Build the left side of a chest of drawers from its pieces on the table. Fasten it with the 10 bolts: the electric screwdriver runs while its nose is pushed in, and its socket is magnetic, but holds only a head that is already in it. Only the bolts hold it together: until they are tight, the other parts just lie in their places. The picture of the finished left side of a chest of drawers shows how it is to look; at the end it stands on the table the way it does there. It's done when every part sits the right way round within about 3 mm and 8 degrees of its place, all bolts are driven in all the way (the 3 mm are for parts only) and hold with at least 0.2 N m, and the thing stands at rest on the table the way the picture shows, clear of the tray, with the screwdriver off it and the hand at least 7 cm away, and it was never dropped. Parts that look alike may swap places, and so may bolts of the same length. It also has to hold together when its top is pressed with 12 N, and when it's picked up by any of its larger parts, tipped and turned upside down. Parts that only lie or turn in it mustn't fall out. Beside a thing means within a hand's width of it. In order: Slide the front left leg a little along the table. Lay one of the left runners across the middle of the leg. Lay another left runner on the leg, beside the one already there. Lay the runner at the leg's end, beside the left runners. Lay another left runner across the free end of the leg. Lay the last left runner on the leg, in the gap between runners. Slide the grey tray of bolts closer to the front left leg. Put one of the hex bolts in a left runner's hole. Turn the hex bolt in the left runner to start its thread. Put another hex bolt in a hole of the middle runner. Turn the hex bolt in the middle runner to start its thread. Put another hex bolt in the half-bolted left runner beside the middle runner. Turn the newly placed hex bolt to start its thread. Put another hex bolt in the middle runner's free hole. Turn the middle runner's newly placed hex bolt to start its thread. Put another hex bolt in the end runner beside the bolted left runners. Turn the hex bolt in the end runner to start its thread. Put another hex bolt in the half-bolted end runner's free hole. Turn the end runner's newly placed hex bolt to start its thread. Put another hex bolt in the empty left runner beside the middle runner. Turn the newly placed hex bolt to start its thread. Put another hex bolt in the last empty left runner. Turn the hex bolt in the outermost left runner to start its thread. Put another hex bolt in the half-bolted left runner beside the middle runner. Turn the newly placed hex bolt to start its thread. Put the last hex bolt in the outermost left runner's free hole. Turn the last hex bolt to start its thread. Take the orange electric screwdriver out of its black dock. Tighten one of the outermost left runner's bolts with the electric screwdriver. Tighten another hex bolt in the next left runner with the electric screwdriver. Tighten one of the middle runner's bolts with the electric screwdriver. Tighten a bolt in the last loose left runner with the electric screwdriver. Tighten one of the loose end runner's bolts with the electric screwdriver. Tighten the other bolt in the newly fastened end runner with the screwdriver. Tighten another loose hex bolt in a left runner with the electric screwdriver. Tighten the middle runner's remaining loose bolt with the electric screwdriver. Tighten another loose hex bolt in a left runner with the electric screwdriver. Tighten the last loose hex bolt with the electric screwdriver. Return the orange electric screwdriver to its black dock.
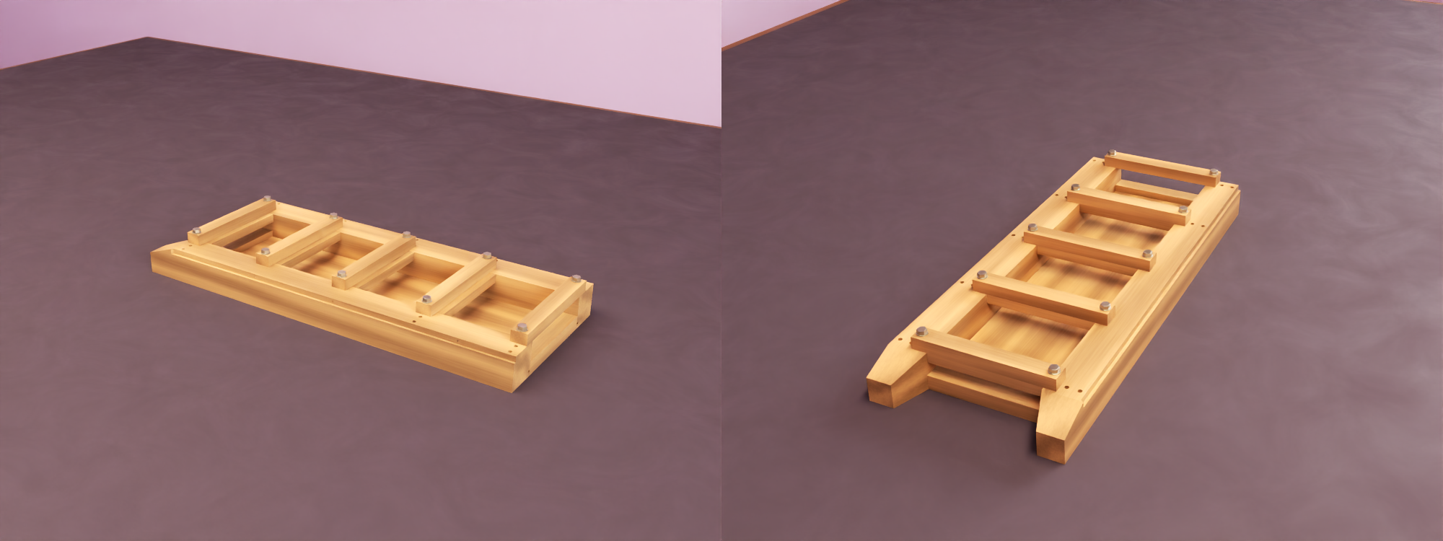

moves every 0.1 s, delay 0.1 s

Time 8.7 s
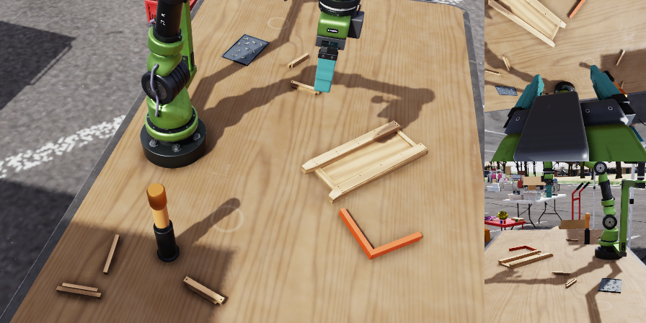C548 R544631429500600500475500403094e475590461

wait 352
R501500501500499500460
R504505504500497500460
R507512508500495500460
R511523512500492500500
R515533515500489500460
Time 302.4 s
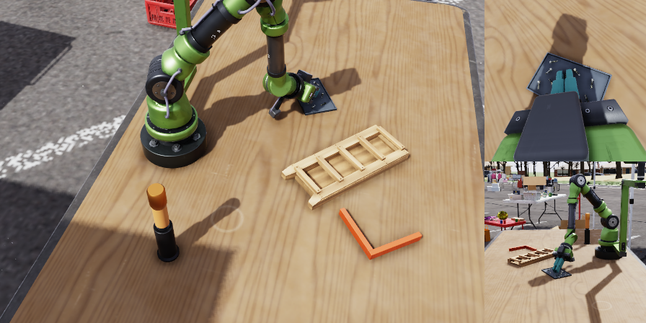C548 R559716520555559559573500432006e513607470

R501492499496499500500
R501487498492498500500
R503485495488497499500
R505484493483496498500
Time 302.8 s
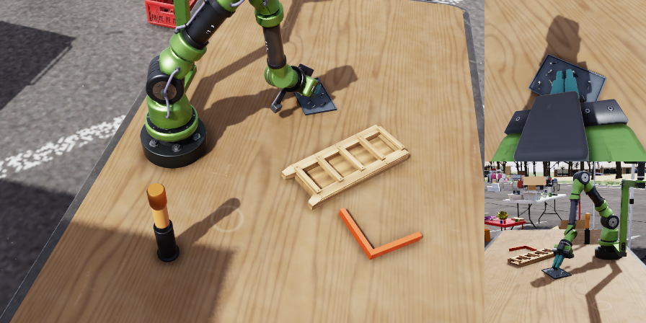C548 R560711519554565554575492435006e505602472

R507485489479496498500
R508487484478498499500
R509490481481500503500
R510493479485501508500
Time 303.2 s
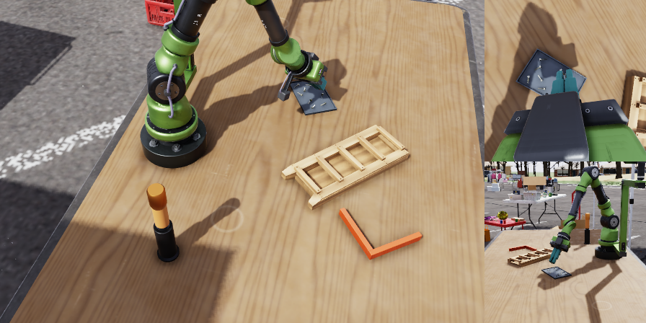C548 R563706512551579533578474443006e494596474

R512495477489502510500
R514497475492502512500e515508464
R514498473494501514500
R514499472495500516500
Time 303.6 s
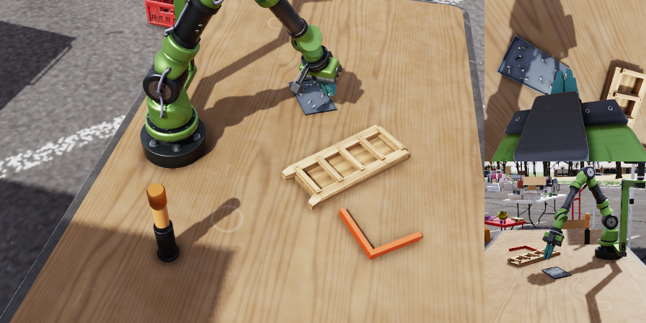C548 R569704502537591521581480444006e499598460

R516499469493500518500
R516500467489500520500
R516501467484502520500
R516502469479503519500
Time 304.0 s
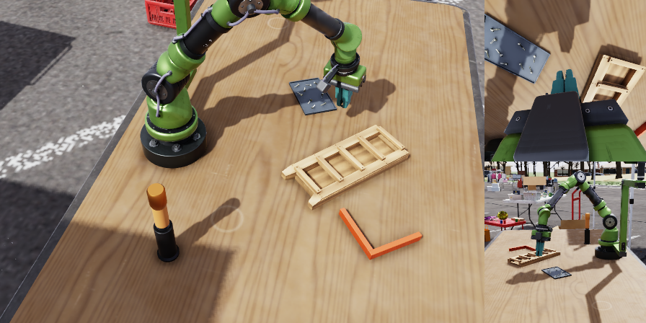C548 R576703487509599506584496445006e510607455

R515502470477503518500
R515502471477503518500
R514504473479503516500
R511506477482503513500
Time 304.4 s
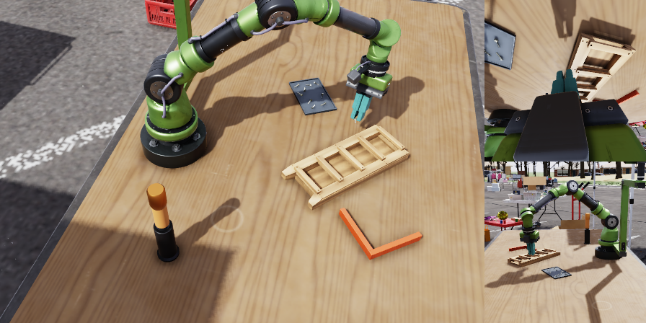C548 R583705475482595475582500443006e525620466

R507508484487502509500
R505508491491501505500
R503506496
R501504498499500501500
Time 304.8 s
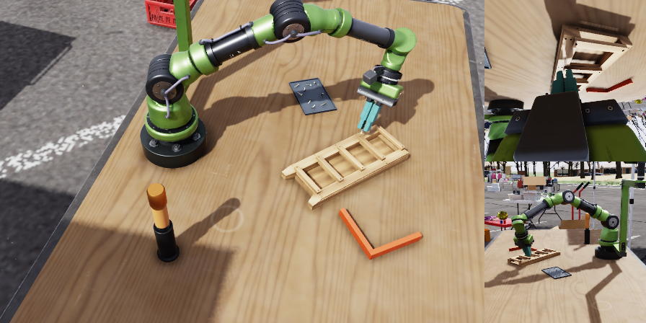C548 R585708470473588462581500441006e530630472

hold
hold
hold
hold
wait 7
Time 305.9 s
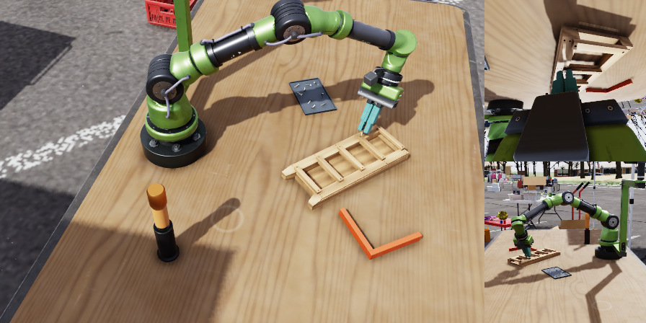C548 R585708470472588462581500441006e530630472

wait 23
R500501500
hold
R500502500
R500503500
R499503501
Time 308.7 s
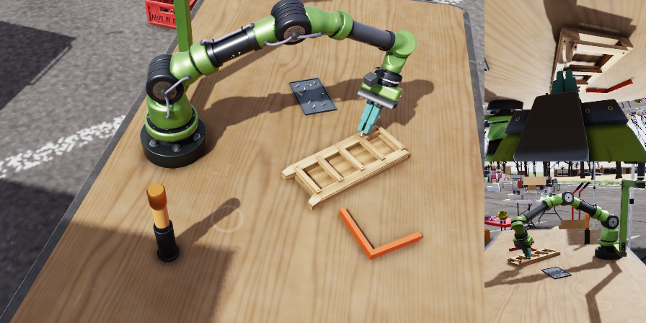C548 R585709470472588462581500441006e531631472

R499504501
R500503500
R500503500
hold
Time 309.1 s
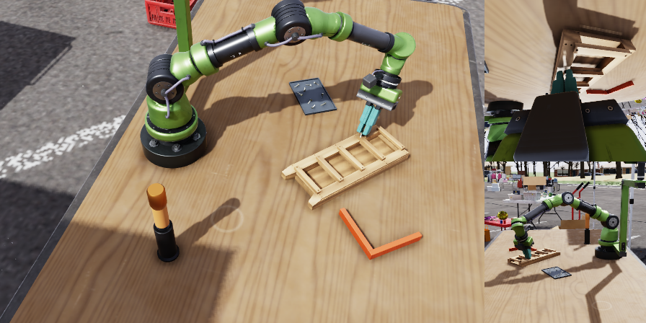C548 R585710470472588462581500441006e531631472

hold
hold
hold
Re499499509
hold
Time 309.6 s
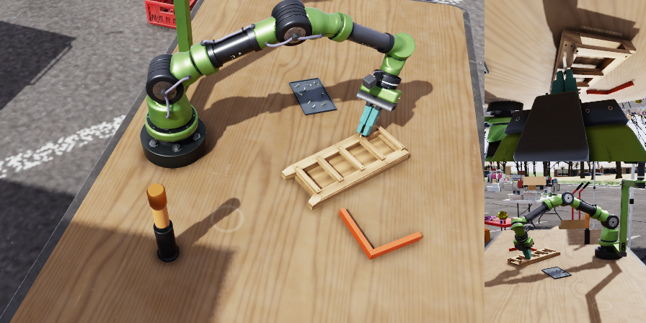C548 R585711470472588462581500441006e531631473

hold
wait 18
R501501500
R501502501
R501503501
